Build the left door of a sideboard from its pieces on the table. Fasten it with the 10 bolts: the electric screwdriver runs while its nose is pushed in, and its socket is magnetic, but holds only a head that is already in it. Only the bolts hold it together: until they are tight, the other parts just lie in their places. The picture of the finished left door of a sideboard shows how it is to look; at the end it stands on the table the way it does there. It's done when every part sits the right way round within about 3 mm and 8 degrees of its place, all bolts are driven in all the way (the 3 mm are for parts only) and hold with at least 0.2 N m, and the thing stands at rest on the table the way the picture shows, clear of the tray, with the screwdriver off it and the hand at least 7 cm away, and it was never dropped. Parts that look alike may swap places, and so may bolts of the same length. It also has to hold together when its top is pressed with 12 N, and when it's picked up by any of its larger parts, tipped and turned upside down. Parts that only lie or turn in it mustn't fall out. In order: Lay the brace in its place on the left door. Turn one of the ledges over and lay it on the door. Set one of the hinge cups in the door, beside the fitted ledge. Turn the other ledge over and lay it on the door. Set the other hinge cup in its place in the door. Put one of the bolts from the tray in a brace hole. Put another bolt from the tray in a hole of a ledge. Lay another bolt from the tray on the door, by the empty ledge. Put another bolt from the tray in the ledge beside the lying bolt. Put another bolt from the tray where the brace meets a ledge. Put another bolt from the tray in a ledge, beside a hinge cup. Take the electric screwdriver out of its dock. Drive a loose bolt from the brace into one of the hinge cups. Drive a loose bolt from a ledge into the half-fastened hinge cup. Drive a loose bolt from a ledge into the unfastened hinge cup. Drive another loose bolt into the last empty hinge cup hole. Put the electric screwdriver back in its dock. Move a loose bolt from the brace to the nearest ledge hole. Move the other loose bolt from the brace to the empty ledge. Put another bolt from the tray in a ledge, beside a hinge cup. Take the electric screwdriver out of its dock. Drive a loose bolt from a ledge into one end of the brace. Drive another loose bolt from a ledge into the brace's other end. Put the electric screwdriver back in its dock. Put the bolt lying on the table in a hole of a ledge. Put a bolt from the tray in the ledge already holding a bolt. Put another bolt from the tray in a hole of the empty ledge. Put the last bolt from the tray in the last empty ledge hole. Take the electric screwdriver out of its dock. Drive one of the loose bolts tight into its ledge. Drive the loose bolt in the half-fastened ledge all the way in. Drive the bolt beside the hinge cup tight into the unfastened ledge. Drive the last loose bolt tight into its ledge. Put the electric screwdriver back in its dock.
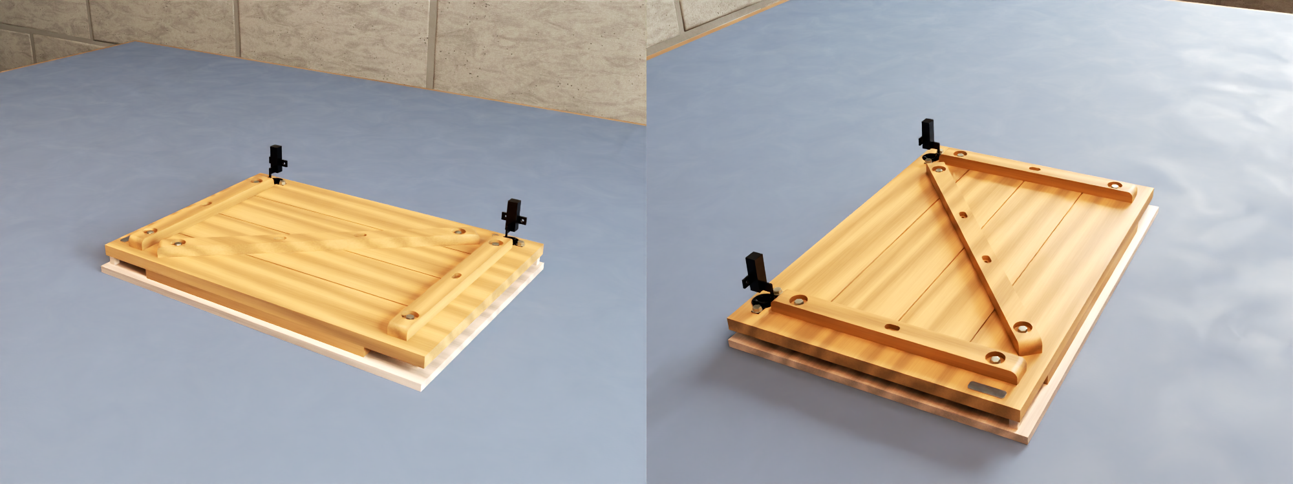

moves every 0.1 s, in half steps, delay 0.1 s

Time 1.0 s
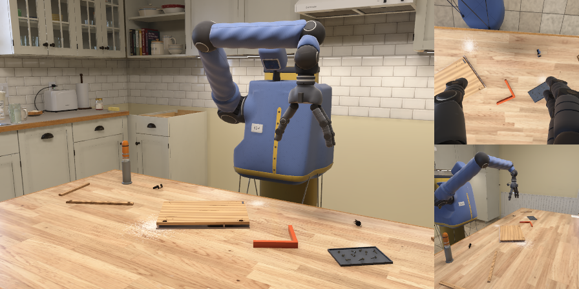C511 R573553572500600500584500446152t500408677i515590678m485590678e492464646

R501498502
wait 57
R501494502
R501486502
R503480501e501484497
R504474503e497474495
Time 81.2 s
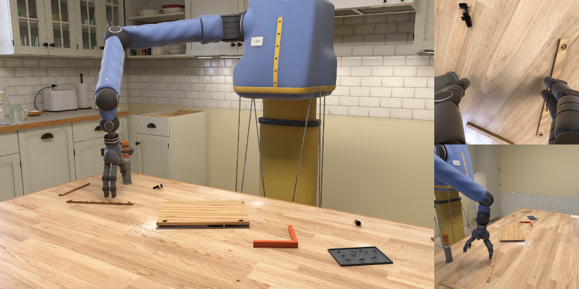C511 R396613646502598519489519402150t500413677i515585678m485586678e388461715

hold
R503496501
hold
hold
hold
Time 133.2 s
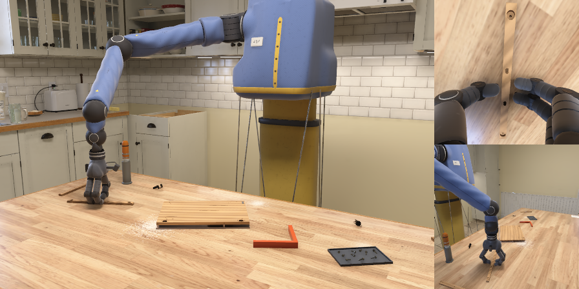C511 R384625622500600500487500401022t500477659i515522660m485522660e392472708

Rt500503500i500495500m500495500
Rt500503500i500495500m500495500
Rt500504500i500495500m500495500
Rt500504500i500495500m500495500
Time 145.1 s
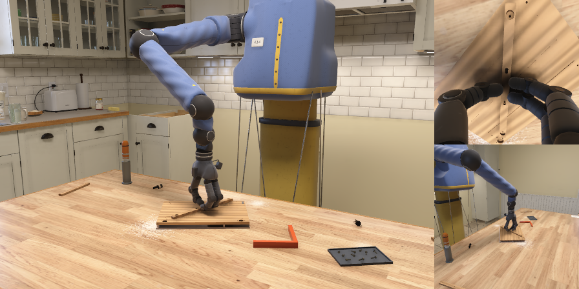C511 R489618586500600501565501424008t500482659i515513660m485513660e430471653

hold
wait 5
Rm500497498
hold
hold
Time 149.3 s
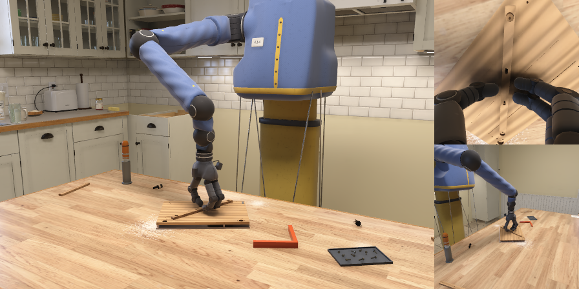C511 R489619586500600501565501424026t500474659i515523660m485523660e430472653

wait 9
R503494501
R503482501
R502468499
R502454499
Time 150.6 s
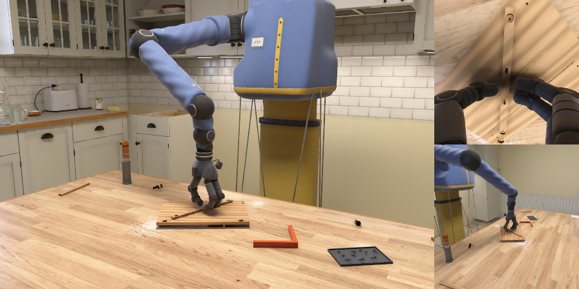C511 R489617586500600501565501424027t500474659i515524660m485524660e430471653

R502448499
R503454501
R503470501
R503484501
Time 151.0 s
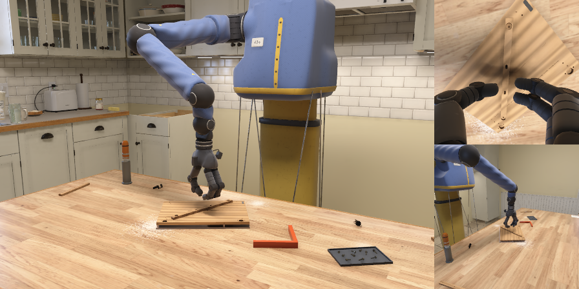C511 R489608586500600500565500424027t500474659i515524660m485524660e427465654

Re501494497
hold
hold
hold
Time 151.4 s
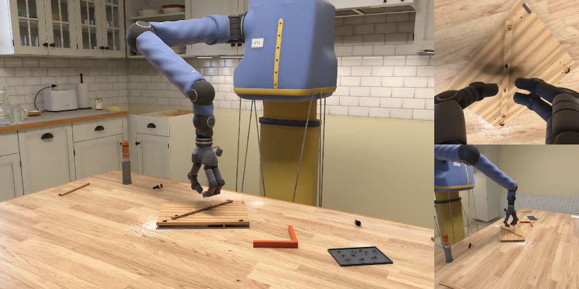C511 R489606586500600500565501424027t500474659i515524660m485524660e427464654

hold
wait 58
R503496501t500498500i500503500m500503500
R500482500t500490501i500511501m500511501
R495468503t500487507i500519513m500519513
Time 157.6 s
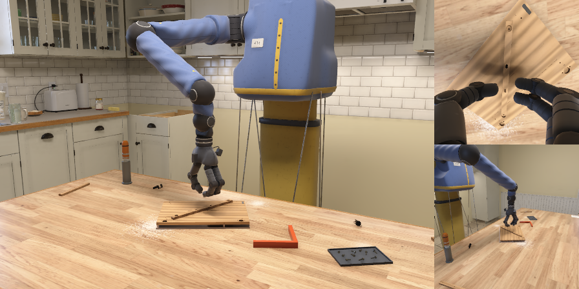C511 R489605586500600501565501424030t500473659i515525660m485525660e427463654

R478468513t500478516i500524517m500524517
R460478524500498500500t500474515i500527514m500527514
R444488532501494502500t500472509i500526506m500526506e464482535
R432494538501492502500t500473503i500525502m500525502
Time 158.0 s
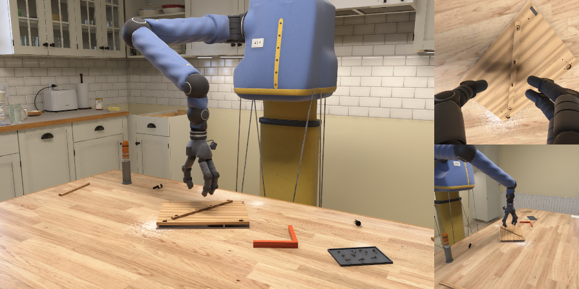C511 R482600589500600500566501425086t500446675i515555677m485555677e422460658

R426498545502492504500t500474500i500527500m500527500
R424500549502492504500t500483500i500519500e458488547
R417498545502492504500
R416500543502492504500t500495500
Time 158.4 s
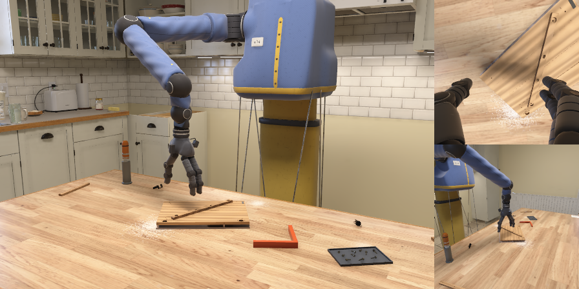C511 R465600599497600501571503429145t500417677i515584678m485584678e413456668

R414500542502494504500t500495500e461486552
R412496543502494504500t500497500
R415496544504492503500
R416500546504492503500t500501500e468490553
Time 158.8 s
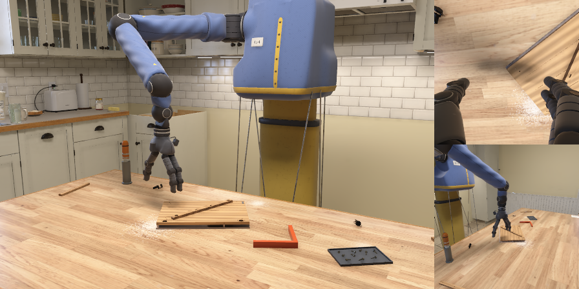C511 R445600609495600502575505433151t500412677i515586678m485585678e404452680

R416504546502494504500e465504561
R416502546500494504500e462520572
R415502550502492504500
R416492548502492504500
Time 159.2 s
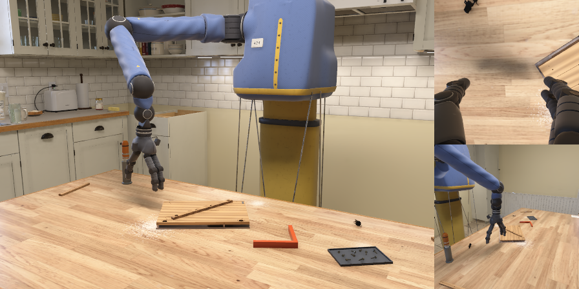C511 R426602619493600503578507438150t500413677i515586678m485585678e396453695

R421498548502494504500
R421500543502494504500e477518562
R416500543502492504500
R416504546504492503500
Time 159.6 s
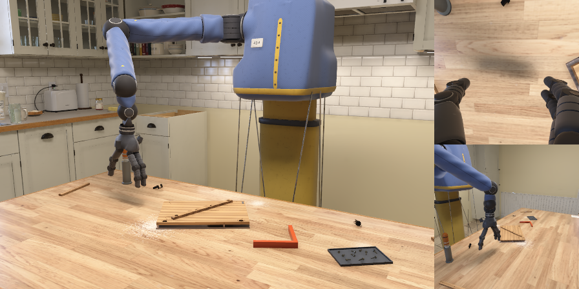C511 R407601629491600504581509443150t500413677i515586678m485585678e389453709

R417502545502494504500
R423500547502494504500
R418498547502492504500
R415498544502492504500e489514550
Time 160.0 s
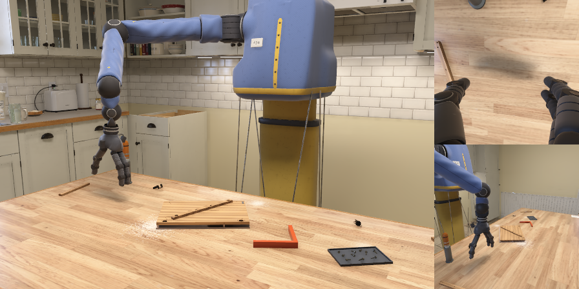C511 R388603639490599505584511447150t500413677i515586678m485585678e386453721

R416498546502492504500
R420500550502494504500
R419498548502494504500
R418500547502492504500
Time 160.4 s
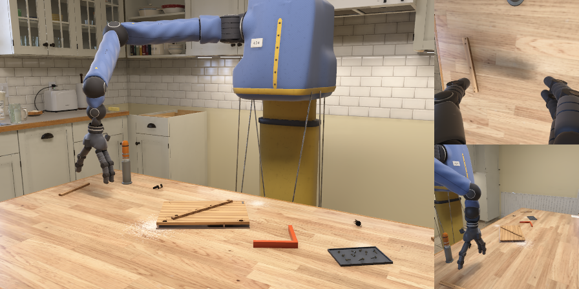C511 R369603650488599505587513453150t500413677i515586678m485585678e383454732

R418502547502492504500
R417502549502492504500
R416502552503494505500e497518530
R420502550503494505500
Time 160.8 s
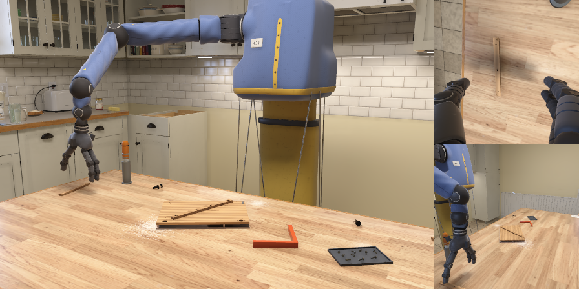C511 R349604660486599506590515458150t500413677i515586678m485585678e382455741

R420502546502492504500
R424500540502492504500
R442502531502494504500
R460502522502496504500
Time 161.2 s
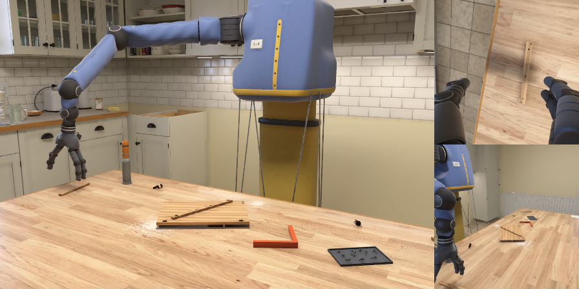C511 R332606670484598507591518464150t500413677i515586678m485585678e382457746

R470502517
R478506513
R487514509
R497520504
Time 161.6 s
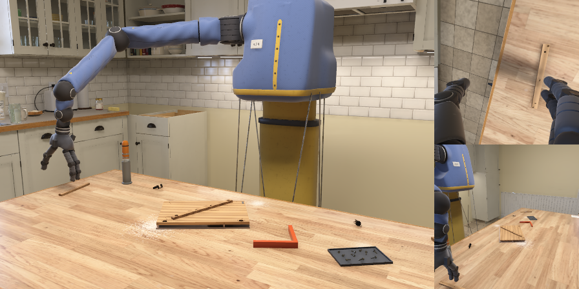C511 R325608673483598507592519465150t500413677i515586678m485585678e382458746

R503514501
hold
hold
hold
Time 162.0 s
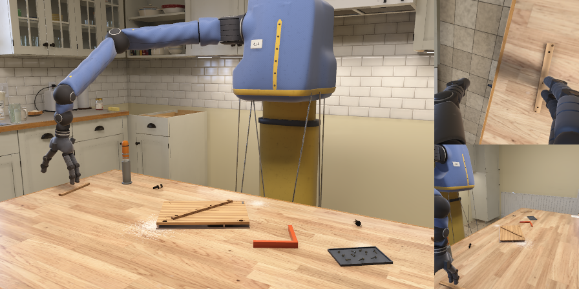C511 R324611673482598507592519465150t500413677i515586678m485585678e382460745

hold
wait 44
R503498501
R503504501
R503512501
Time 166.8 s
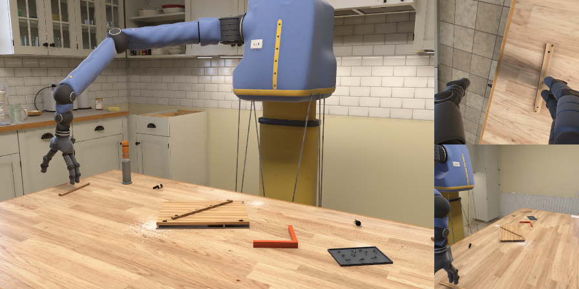C511 R325611673482598507592519465150t500413677i515586678m485585678e382460745

R504516500
R504512500498500501500
R504504500
hold
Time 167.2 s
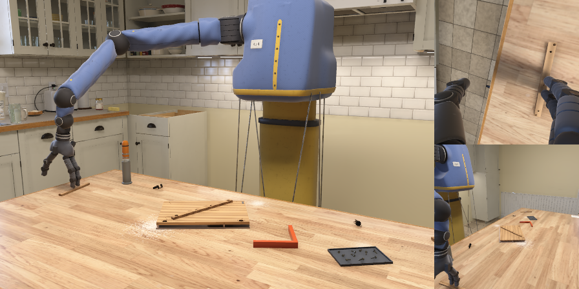C511 R325614673482598507592519465150t500413677i515586678m485585678e382463744

hold
hold
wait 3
R503498501
R504500503
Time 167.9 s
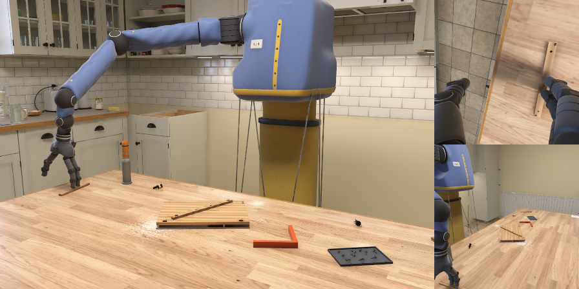C511 R325615673482598507592519465150t500413677i515586678m485585678e382463744

R504502503
R501502502
R503502501
R503500501
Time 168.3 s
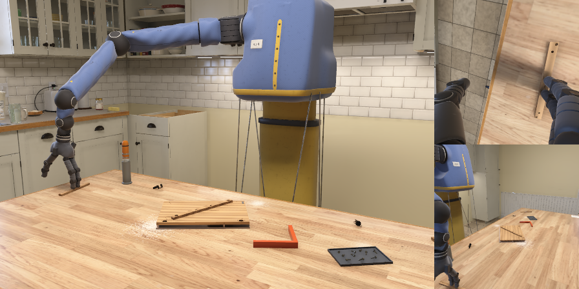C511 R325616673482598507592519465150t500413677i515586678m485586678e382464744

R503496501
hold
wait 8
R504500500
R508502498
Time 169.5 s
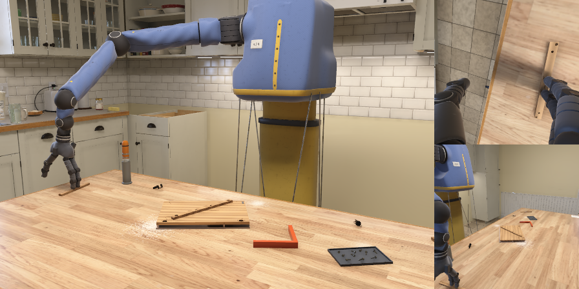C511 R325616673482598507592519465150t500413677i515586678m485585678e382464744

R510500497m500500501
R512502497
R513502496m500501500
R513502496
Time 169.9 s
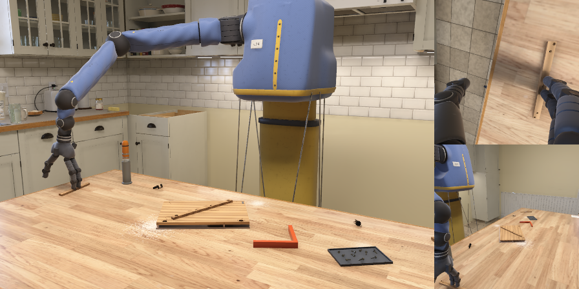C511 R326616673483598506592518465149t500413677i515585678m485584679e382464744

R512504497i500501500
R510504497
R508504498
R508502498
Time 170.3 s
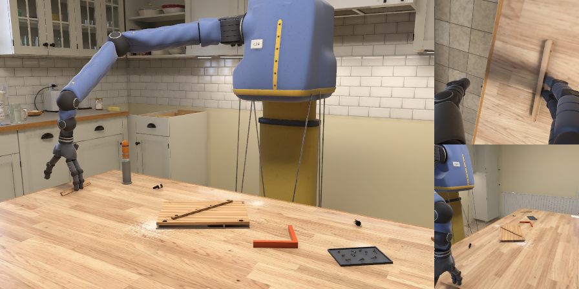C511 R329618672483598506592518465152t500413677i515587678m485587678e383465744

R510500497
R510498497
R508498498
hold
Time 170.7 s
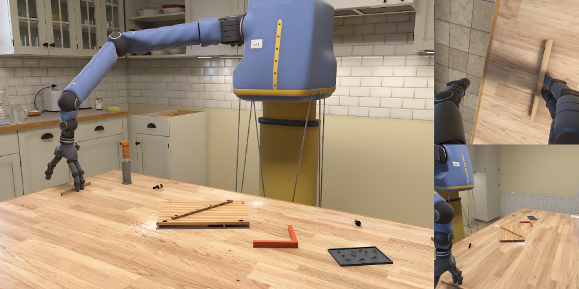C511 R330618671483598506592518465150t500413677i515585678m485586678e383465743

hold
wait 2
Ri500502499
hold
R503486501
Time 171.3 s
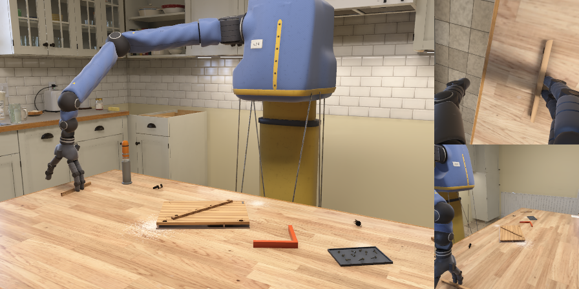C511 R330618671483598507592518465150t500413677i515584678m485586678e383465743

R501470502
R493466504
R487474506
R492484506i500499500
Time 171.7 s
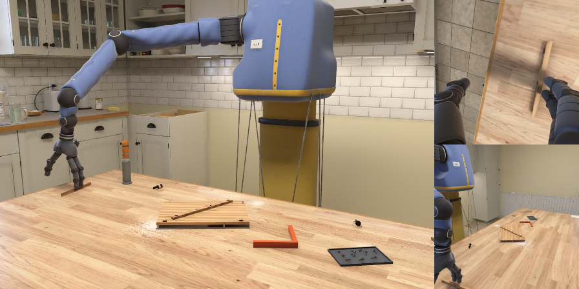C511 R329613672482598506592519465150t500413677i515586678m485586678e382463745

hold
hold
hold
Ri500501500
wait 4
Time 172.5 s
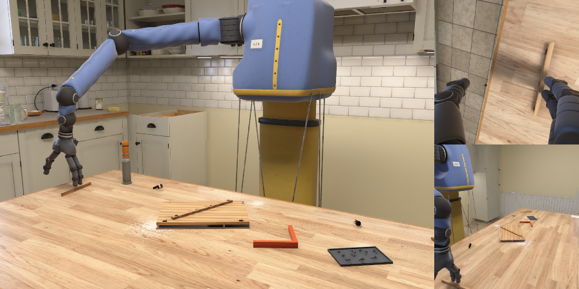C511 R328612672482598507592519465151t500413677i515586678m485586678e382462746

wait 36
R501496502
R496498502500502500500
R493500504
R495498503500502500500
hold
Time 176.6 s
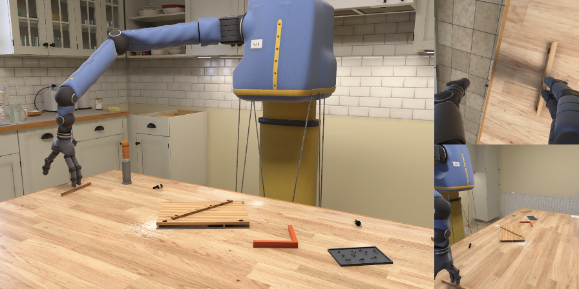C511 R326613673482598507591519464151t500413677i515586678m485586678e382462745

hold
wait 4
R504498503
R504500503
R504502503
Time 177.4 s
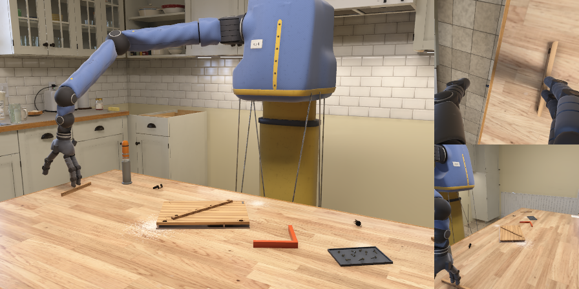C511 R326613673482598507591519464151t500413677i515586678m485586678e382463745

R503502501
R503502501
R503502501
R504502503
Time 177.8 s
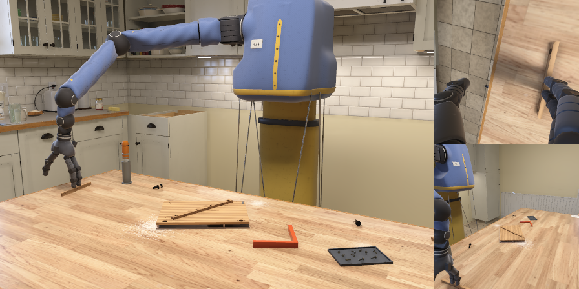C511 R326614673483598507591519464151t500413677i515586678m485586678e382463745

R503496501
R503494501m500499500
hold
hold
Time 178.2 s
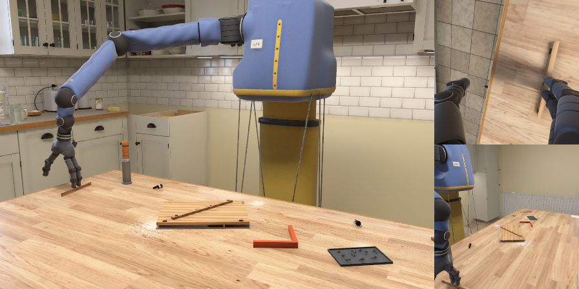C511 R326614673483598507591518463150t500413677i515586678m485586678e382464745

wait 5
R504498500
R508500498
R512502497
R516502497
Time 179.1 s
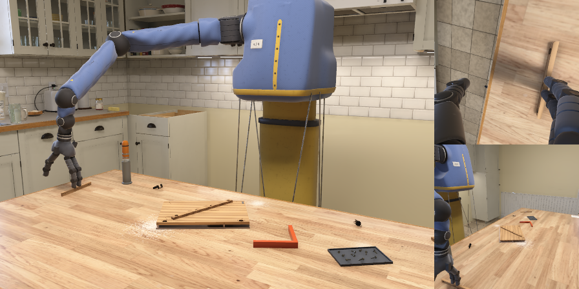C511 R327615673483598507591519463150t500413677i515586678m485585678e382464745

R516504497m500501500
R516506497
R515508495
R513506496i500499501
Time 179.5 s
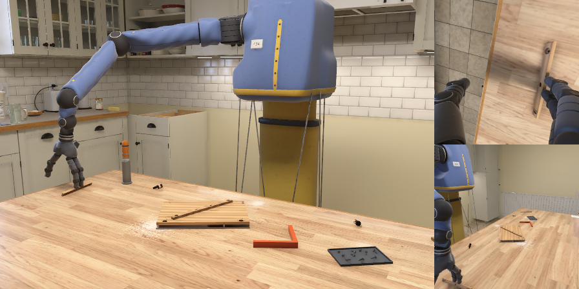C511 R330615672484598506591518463151t500413677i515587678m485586678e382464745

R512502497i500498501
Ri500497501
Ri500497501m500497501
Rm500499501
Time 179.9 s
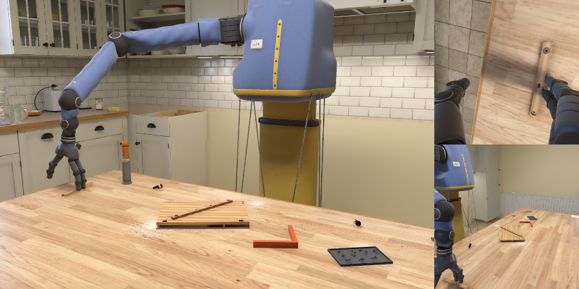C511 R331617671483598507591518463151t500413677i515586678m485587678e383465744

Ri500499500
Ri500501500
hold
R503492501
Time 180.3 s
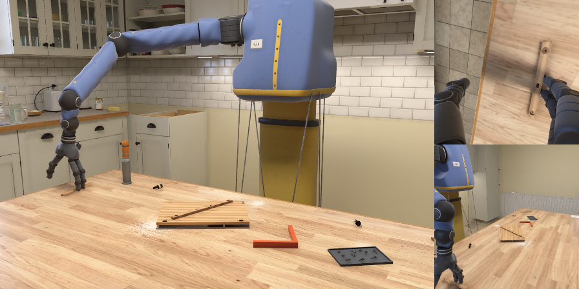C511 R331617671483598507591519463150t500413677i515585678m485586679e383465744

R503480501i500499500m500500499
R496474502i500499500
R487480506
R487488509
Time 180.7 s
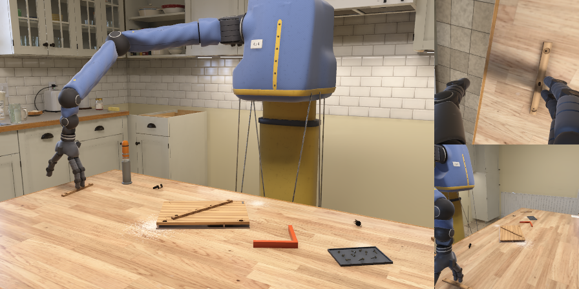C511 R331614671482598507591519463150t500413677i515585678m485585678e382463746

R492494506
hold
hold
hold
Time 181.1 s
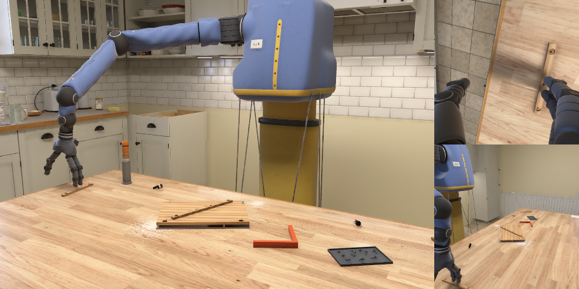C511 R328613672483598507591519464150t500413677i515585678m485586678e382463746

hold
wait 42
R503490501t500506500i500494500m500493500
R503478501t500512500i500488500m500487500
R511470499499500498500i500489500m500488500
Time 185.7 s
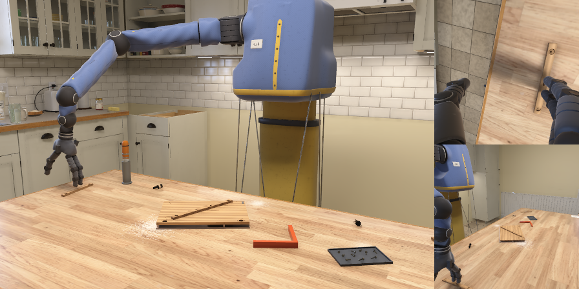C511 R328613672482598507591519464150t500413677i515585678m485585678e382463746

R525474492498500496500t500508500i500489500m500488500
R540486487497502490500t500505500i500489500m500488500
R554502483495502485500t500505500i500489500m500488500e501508488
R561514479493502481500t500506499i500489499m500488500
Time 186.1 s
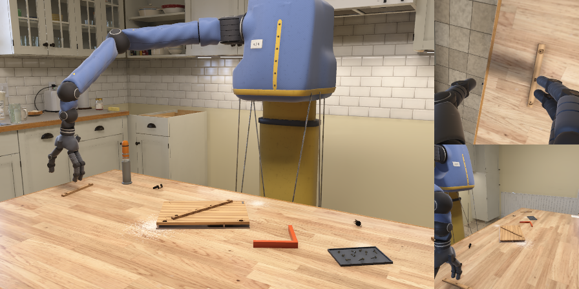C511 R333608670486599506592515463119t500427677i515569678m485568678e382461749

R551514482493502481500t500508499i500489499m500488500
R540512487495502485500t500508500i500488500m500488500
R531510491t500509500i500487499m500488497
R523510493498500496500t500509500i500487494m500488491
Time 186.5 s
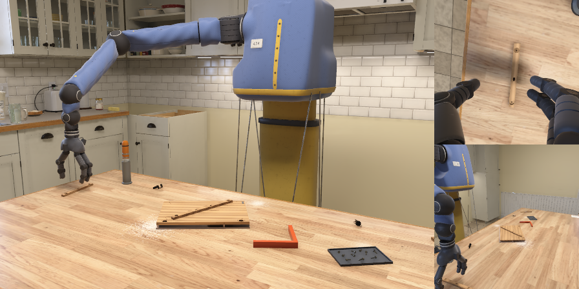C511 R343611667497600502592503461099t500434676i515557678m485555678e382463748

R513514496t500510500i500488489m500487486
R506516499t500509500i500487484m500488486
Rt500510498i500489488m500489490
Rt500512491i500489494m500490496
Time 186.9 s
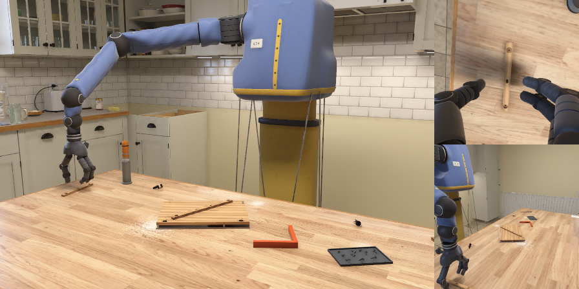C511 R347616665500600501592500461068t500446677i515538667m485536665e382465747

Rt500512486i500491498m500492498
Rt500512485i500494500m500495500
Rt500511490
Rt500508495i500498500
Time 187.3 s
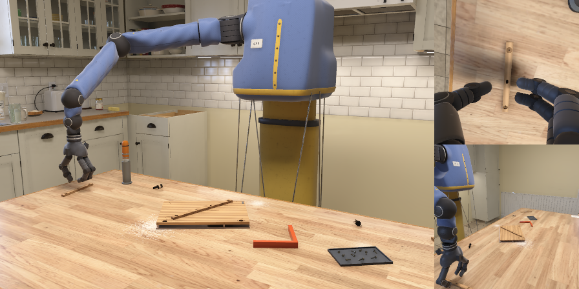C511 R347616665500600501592500461041t500462663i515526660m485526660e382465747

Rt500506499m500499500
Rt500505500
Rt500498501i500499499m500498499
Rt500503500i500500499m500499500
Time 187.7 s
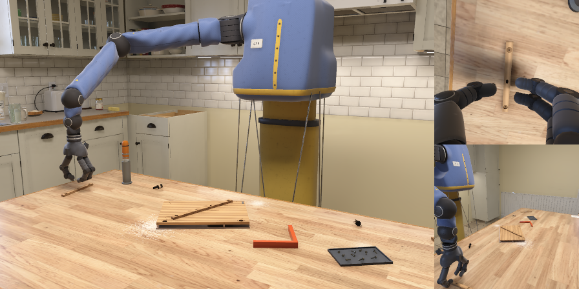C511 R347616665500600501592500461031t500471659i515524660m485525660e382465747

Rm500501500
Ri500501500m500501500
hold
hold
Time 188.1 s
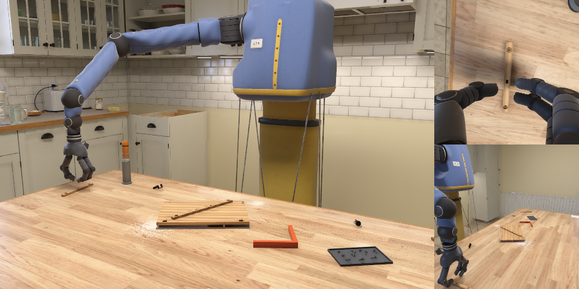C511 R347616665500600501592500461028t500474659i515525660m485525660e382465747

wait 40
R503498501
R504510500
R504522498
R504526498
R502526499498500501500
